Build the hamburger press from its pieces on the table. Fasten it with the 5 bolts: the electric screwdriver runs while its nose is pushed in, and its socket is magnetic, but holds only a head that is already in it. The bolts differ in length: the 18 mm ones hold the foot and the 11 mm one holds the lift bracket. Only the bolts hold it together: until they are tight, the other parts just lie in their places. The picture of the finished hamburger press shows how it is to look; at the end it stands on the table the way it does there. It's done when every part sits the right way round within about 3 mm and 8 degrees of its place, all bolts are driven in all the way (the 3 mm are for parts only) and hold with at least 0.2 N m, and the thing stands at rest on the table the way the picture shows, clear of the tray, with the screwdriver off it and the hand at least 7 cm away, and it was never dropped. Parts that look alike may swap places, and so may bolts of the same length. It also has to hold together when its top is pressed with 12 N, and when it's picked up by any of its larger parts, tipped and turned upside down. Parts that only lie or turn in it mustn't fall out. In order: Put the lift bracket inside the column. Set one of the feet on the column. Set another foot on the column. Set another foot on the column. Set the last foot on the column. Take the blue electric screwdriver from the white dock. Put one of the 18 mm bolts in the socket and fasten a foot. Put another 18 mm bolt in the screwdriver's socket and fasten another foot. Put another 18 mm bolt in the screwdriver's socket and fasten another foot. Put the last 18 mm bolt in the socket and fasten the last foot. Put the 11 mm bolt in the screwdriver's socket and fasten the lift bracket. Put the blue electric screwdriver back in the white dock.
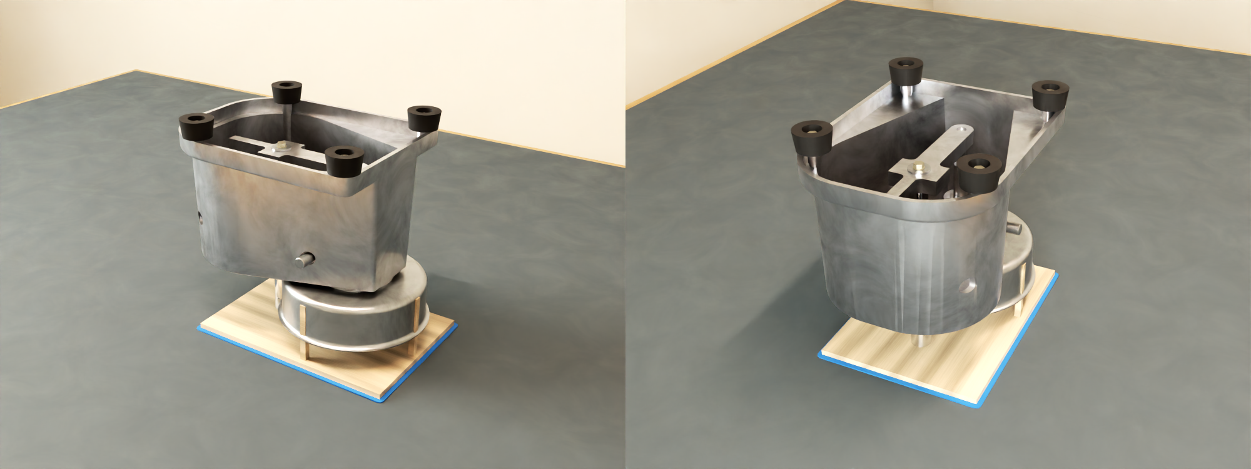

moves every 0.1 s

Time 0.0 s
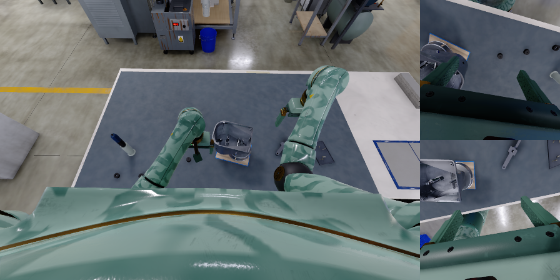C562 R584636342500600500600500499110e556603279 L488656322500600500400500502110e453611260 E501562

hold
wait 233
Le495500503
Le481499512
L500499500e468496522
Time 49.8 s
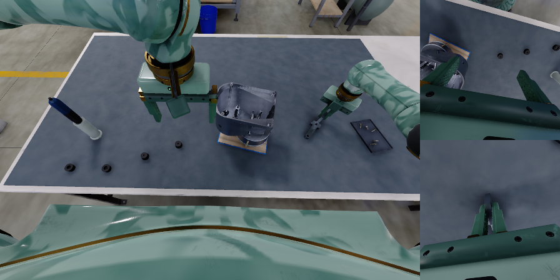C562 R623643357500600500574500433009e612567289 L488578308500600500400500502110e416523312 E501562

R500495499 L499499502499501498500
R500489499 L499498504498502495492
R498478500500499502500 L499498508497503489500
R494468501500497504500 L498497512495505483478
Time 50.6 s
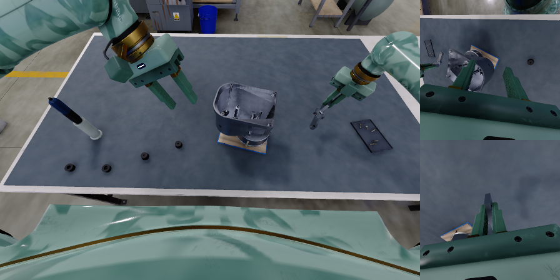C562 R614622356486599501579512440009e621561284 L487575317546587484414548514053e396544302 E501562

R459466494501491516500 L499491514495508467500
R458469495502491517500 L498490515496507466500e489540478
R457471495503491518500 L498489516497506465497
R458472495504491518500 L499489516498505466500
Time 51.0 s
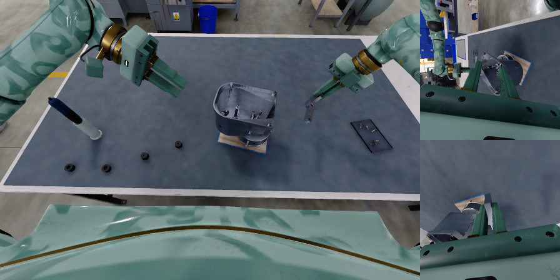C562 R594607354460592501581536453009e623559281 L486570324583548472455588518032e391561292 E501562

R457473494505491518500 L502488516499504467500
R456473494505491519500 L506489515499503469500
R457474495506491519500 L512492509499502475500e523534496
R457475496506492520500 L517496500499501483500e524532495
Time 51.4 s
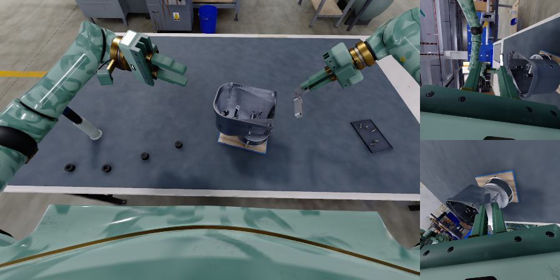C562 R576596351437578501573560467009e624560280 L490566329594511468495598518032e397575289 E501562

R457475495507492520500 L517498495499500491500
R457474495508492519500 L512499495
R457473495509493519500 L506499497
R457475495509494519500
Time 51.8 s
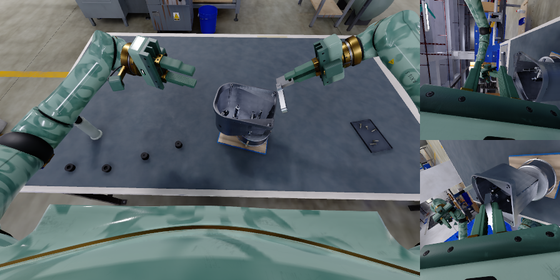C562 R559587350420559502558579482009e622565280 L494566328594506468500598518032e402581289 E501562

R458476495508495518500
R457476495509495518500
R457477494509496518500
R457477493509497517500
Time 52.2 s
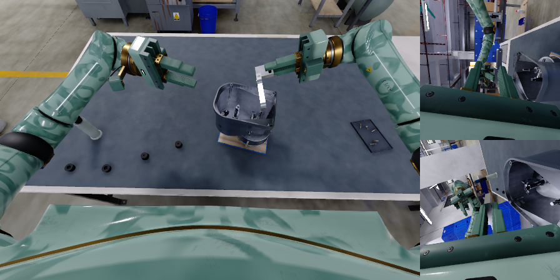C562 R540577348407536502536593497009e616573281 L494566328594506468500598518032e402581289 E501562

R457477494509498516500
R457478494508498515500
R457481493508498514500
R458483494507499513500 L500500499500500499500
